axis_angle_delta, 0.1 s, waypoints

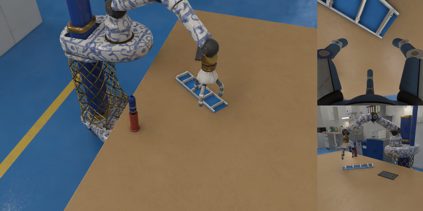R 607 -252 104, 5 -5 -100, 80 -59 7, 116, tips 0 -66 147, 57 33 147, -58 33 147. Base. Camera 741 -1283 1056, -24 67 -71, 94 33 -1

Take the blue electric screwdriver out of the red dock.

position: -5.0 -3.9 3.5; rotation: 0.62 0.62 0.48 0.9; gripper: 10.3; thumb: 0.0 0.7 0.0; index: -0.6 -0.3 0.0; middle: 0.7 -0.4 0.0
base: 0.0 0.0 0.0
